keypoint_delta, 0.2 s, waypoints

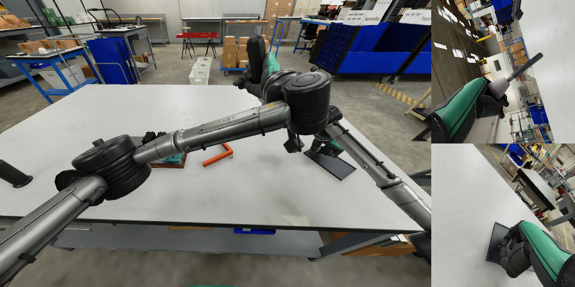R 395 428 382, -2 100 -1, 96 3 26, 0, tips 17 39 106, 19 52 108, 7 43 70, -10 41 62, -21 39 56. L 64 147 382, -67 29 68, -66 18 -73, 0, tips 15 -62 116, 21 -47 118, 3 -28 113, -9 -36 73, -23 -36 70. Base. Head 2 29. Camera 433, 0 69 73, 100 1 0

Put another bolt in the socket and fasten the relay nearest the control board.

R499478499495499499504499501t500501500i500498499m500500500r500500499l500500500 L501499500496501496502499503t511487492i498511494m499502499r500497492l502496489 B500499500 E503500
